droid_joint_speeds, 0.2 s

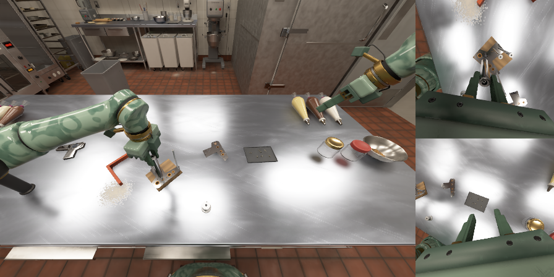R joints 115 68 -97 86 -98 87 -45, 567 -396 308, 34 32 -88, 60 -80 -6, 42. L joints 82 45 -77 114 -140 118 103, 451 193 166, 0 0 -100, 97 -23 0, 24. Torso joints 294. Base. Head 0 46. Camera 165 0 570, 69 0 -72, 0 -100 0

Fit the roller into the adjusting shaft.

[0.00, 0.00, 0.00, 0.00, 0.00, 0.00, 0.01, 0.62, -0.05, 0.02, -0.01, 0.02, -0.03, -0.04, 0.02, 1.00, 0.000, 0.000, 0.000, 0.00, 0.00, 0.00]
